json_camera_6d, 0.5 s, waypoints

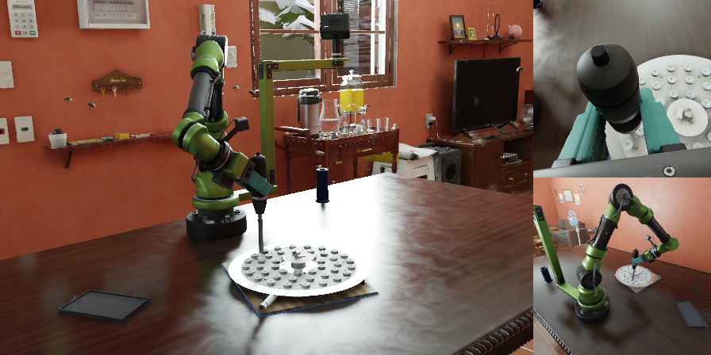R -20 21 1222, 61 47 64, 67 13 -73, 36. Camera 1228, -3 -98 -21
{"arm": {"position": [-0.020, 0.021, 1.222], "rotation": [0.428, -0.872, 0.239, 0.670, 0.128, -0.732], "gripper": 0.036}}

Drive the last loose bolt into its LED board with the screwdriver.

{"arm": {"position": [-0.053, 0.015, 1.213], "rotation": [0.251, -0.943, 0.221, 0.681, 0.010, -0.732], "gripper": 0.027}}
